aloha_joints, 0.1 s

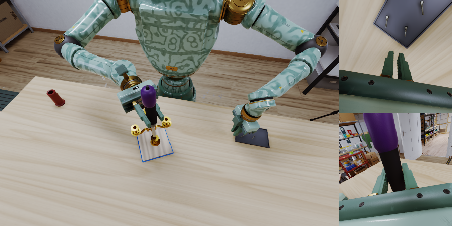R joints 79 30 -81 107 -1 -35 -89, 600 41 314, 72 70 0, 70 -72 1, 29. L joints 62 71 -72 113 98 -85 1, 427 341 49, 6 -9 -99, 91 42 1, 10. Torso joints 282. Base. Camera 827 130 690, -56 -12 -82, -21 98 0
[1.074, 1.233, -1.262, 1.964, 1.710, -1.482, 0.010, 0.09, 1.383, 0.530, -1.409, 1.867, -0.024, -0.614, -1.552, 0.27, 0.282, 0.000, 0.000, 0.000]

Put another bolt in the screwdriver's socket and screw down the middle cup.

[1.096, 1.228, -1.284, 1.894, 1.731, -1.580, 0.173, 0.09, 1.384, 0.531, -1.409, 1.869, -0.023, -0.615, -1.552, 0.01, 0.282, 0.000, 0.000, 0.000]
